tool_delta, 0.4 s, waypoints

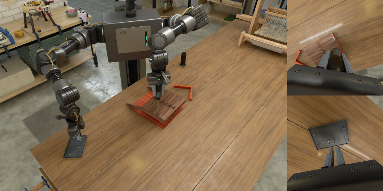R -371 934 733, 0 100 0, 2 0 100, 9. L 59 758 880, 0 100 0, -98 0 -17, 35. Base. Camera 1008, -2 66 75, 100 3 0

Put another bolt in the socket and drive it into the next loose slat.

R502499523501500501501 L500500499500500500490 B500500500
